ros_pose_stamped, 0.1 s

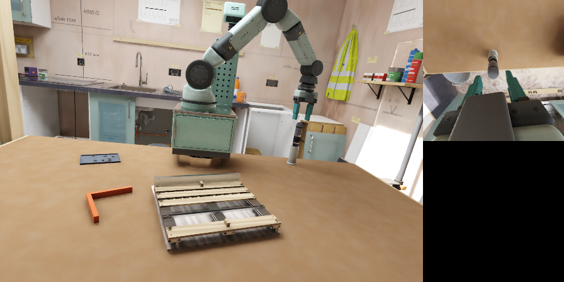R -59 458 996, 1 0 -100, 13 -99 0, 54. Camera 1062 -43 1160, -96 8 -27, 5 99 11
pose: {position: {x: -0.0592, y: 0.4583, z: 0.9957}, orientation: {x: 0.998, y: 0.066, z: 0.003, w: 0.001}}
gripper: {position: 0.0537}

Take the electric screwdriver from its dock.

pose: {position: {x: -0.0596, y: 0.4585, z: 0.9852}, orientation: {x: 0.998, y: 0.066, z: 0.003, w: 0.001}}
